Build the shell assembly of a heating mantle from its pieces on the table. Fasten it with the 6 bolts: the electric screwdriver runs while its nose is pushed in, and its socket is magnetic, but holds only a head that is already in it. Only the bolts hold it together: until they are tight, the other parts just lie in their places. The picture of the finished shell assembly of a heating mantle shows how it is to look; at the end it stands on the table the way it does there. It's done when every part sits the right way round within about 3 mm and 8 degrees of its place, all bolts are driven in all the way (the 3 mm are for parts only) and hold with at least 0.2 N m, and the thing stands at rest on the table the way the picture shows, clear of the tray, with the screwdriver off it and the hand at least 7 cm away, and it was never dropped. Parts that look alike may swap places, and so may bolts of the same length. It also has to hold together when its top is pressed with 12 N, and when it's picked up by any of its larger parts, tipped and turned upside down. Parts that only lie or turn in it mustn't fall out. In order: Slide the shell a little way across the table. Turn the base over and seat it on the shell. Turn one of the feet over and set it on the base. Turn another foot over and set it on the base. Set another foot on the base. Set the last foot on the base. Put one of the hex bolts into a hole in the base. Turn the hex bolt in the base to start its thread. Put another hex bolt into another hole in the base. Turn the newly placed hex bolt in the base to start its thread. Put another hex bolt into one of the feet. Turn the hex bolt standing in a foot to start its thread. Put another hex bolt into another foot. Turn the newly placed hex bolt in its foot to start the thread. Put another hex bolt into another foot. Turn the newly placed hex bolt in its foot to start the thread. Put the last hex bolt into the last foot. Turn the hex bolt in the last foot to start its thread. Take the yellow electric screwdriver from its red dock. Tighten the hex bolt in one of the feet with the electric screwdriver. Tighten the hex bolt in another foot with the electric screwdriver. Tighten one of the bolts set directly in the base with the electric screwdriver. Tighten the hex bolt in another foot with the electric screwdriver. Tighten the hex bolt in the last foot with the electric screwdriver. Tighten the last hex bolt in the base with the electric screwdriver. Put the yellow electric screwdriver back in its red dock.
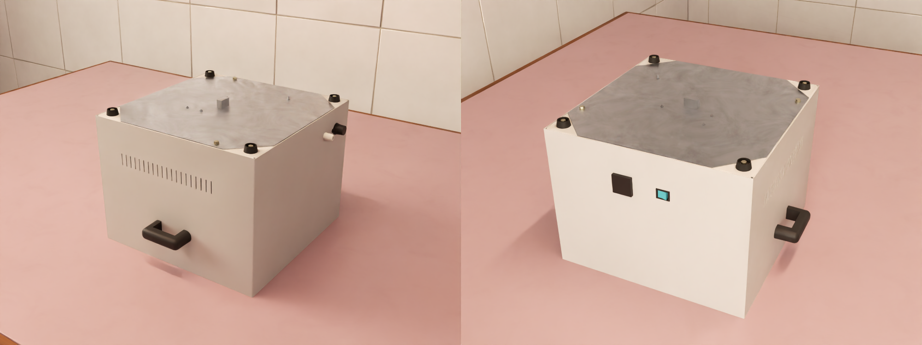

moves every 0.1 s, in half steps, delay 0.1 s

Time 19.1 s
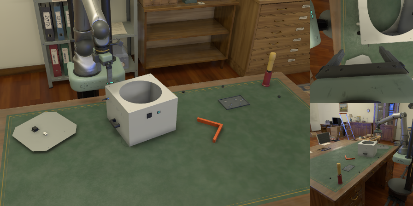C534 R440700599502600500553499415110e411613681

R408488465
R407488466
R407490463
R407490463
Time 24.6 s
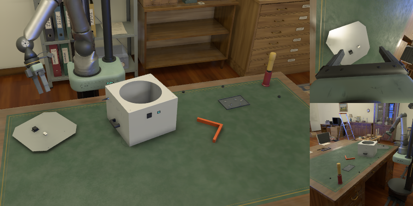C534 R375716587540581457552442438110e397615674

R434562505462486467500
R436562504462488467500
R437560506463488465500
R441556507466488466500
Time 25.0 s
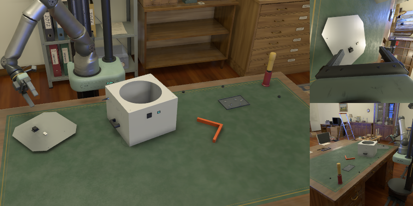C534 R360730588562553442539415463110e376626656

R453546506473490471500
R467534507482492478500
R481520505490496488500
R491510502
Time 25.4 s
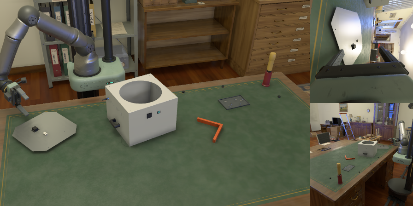C534 R350739590575528440522404483110e352647646

hold
hold
hold
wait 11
R504510499
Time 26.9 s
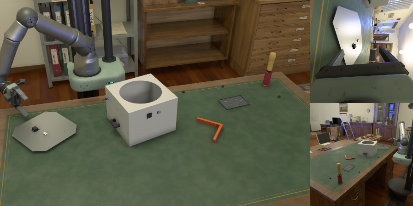C534 R350740590575528439522404483110e352647646

R509520498
R510526497
R509524498
R504518499
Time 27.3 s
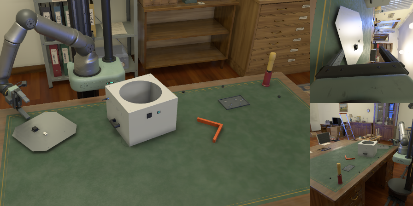C534 R351743590575528440522404483110e351649644

R500512500
R498506501
hold
R500504500
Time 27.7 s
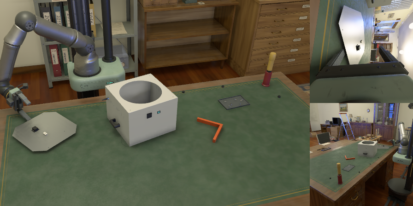C534 R352746590575527439521404483109e350651643

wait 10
R502502499
R505500496
R508500494
R511502491
R512502490
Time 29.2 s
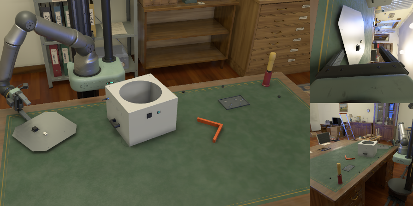C534 R353746589574528439522404483110e351651643

R514500488
R518502485
R518502485
R518500485
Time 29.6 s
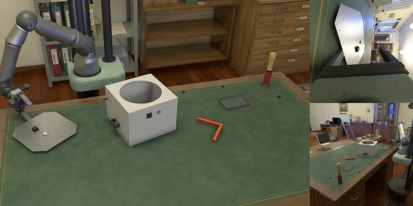C534 R355746586574528440522404483109e352650642

R520500483
R520502486
R514502488
R509502492
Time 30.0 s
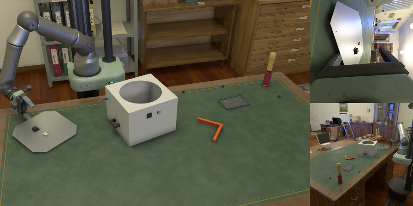C534 R359746583575528440522404483109e354650641

hold
hold
hold
Re477500522
hold
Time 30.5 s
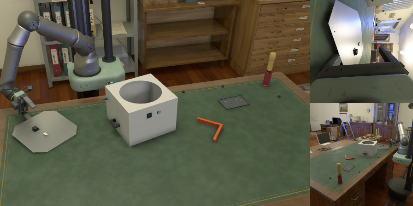C534 R360746583574528440522404482109e354650641

hold
hold
hold
hold
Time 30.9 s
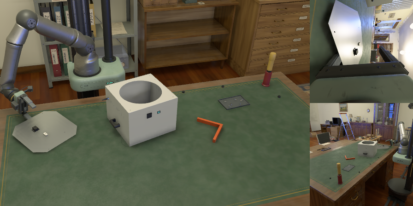C534 R360746583575528440522404483109e352649643

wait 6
R502500499500500500486
hold
R502498499499500498467
hold
hold
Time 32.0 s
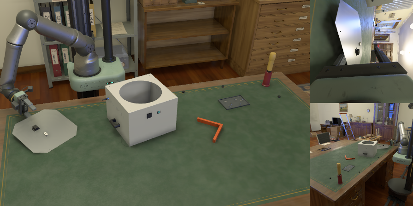C534 R361746582575528440522404483073e352649643

hold
R498498501500500500475
hold
hold
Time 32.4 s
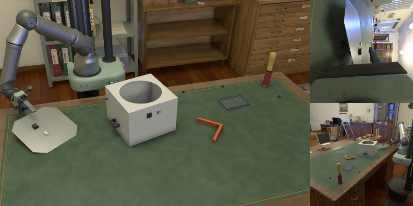C534 R360746583575528440522404483048e352649644

hold
R500498500500500500478
hold
hold
hold
